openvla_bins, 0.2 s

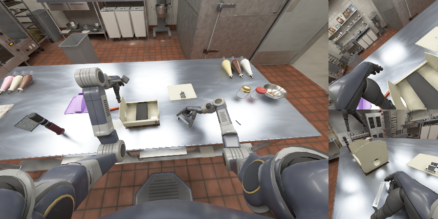R 132 70 737, -53 80 27, -67 -60 44, 68, tips 15 -10 123, 16 103 125, 6 43 74, -10 40 66, -22 39 60. L -242 -96 608, -1 52 85, 7 85 -52, 96, tips 15 12 123, 21 -106 124, 4 -106 125, -13 -107 122, -28 -104 102. Base. Camera 672, 0 -59 -80

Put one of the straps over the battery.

128 129 127 133 132 125 181 128 128 128 128 128 128 128 128 128 128 128 128 128 128 128 128 128 128 128 128 128 255 128 128 128 128 128 128 128 128 128 128 128 128 128 128 128 128 128 128
